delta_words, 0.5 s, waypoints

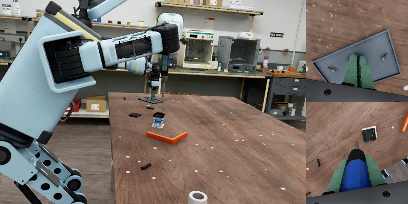R 68 146 1325, 0 100 0, -17 0 -98, 33. L 30 406 1795, 0 100 0, 16 0 -99, 4. Base. Camera 422, 2 23 97, 100 -7 0

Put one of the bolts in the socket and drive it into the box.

R up 1 close 31 L right 2 down 2 away 1 open 3
